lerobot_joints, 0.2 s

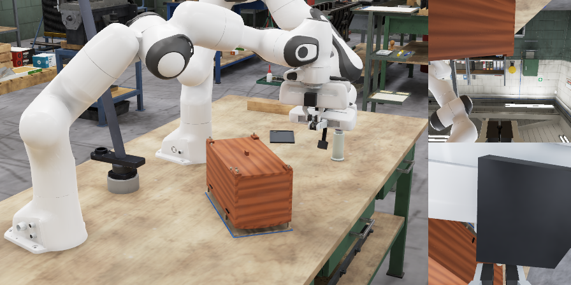R joints 32 45 28 67 -20 72 -37, 546 211 254, 0 0 -100, 99 10 0, 11. L joints -20 19 13 130 75 84 -148, 546 225 222, -4 -99 -15, 100 -4 0, 2. Camera 1131 -1455 757, -46 83 -32, 88 48 -1
{"right_j1.pos": 32.0, "right_j2.pos": 45.2, "right_j3.pos": 27.7, "right_j4.pos": 67.3, "right_j5.pos": -20.5, "right_j6.pos": 72.2, "right_j7.pos": -37.0, "right_grip.pos": 14, "left_j1.pos": -19.9, "left_j2.pos": 18.6, "left_j3.pos": 12.8, "left_j4.pos": 129.9, "left_j5.pos": 74.9, "left_j6.pos": 84.5, "left_j7.pos": -147.7, "left_grip.pos": 2}

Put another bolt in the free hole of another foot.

{"right_j1.pos": 31.9, "right_j2.pos": 45.4, "right_j3.pos": 27.6, "right_j4.pos": 67.9, "right_j5.pos": -20.5, "right_j6.pos": 71.3, "right_j7.pos": -36.9, "right_grip.pos": 14, "left_j1.pos": -19.9, "left_j2.pos": 18.6, "left_j3.pos": 12.8, "left_j4.pos": 129.9, "left_j5.pos": 74.9, "left_j6.pos": 84.5, "left_j7.pos": -147.7, "left_grip.pos": 0}
